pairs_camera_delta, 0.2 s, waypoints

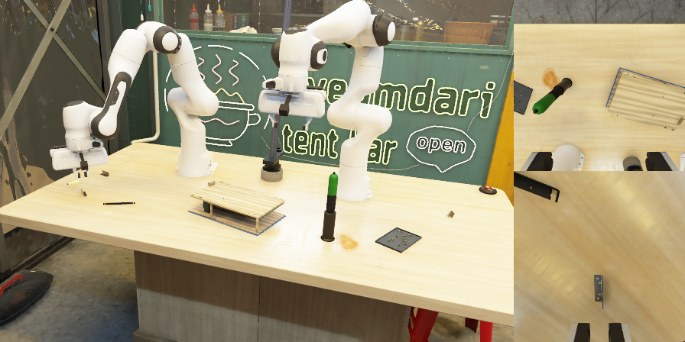R -686 13 1721, -3 94 34, -88 14 -46, 16. L 103 -141 1353, -3 94 34, -96 -13 27, 80. Camera 717, 3 -94 -34

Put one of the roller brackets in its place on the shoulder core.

R: position x=-12 y=+15 z=+12 rotation rx=+0.2 ry=-1.1 rz=+0.1 | L: position x=+0 y=+0 z=+0 rotation rx=+0.1 ry=+0.0 rz=+0.0
